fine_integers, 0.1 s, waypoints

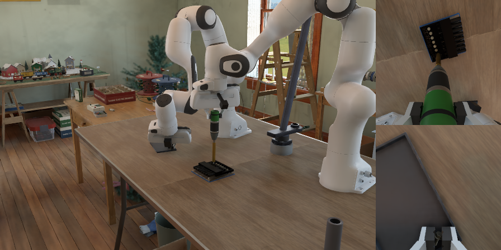R 411 -311 19, -27 -32 -91, -77 64 0, 8. L 364 -20 230, 2 0 -100, 97 -26 2, 35. Camera 1202 1146 635, -50 -82 -30, -85 52 -2
41124,-31130,1905,11572,-24798,2561,774,36393,-2050,23020,24810,19007,205,3487

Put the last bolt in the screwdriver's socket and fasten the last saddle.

41088,-31132,1925,11668,-24763,2564,0,36388,-2045,22991,24842,19034,186,0
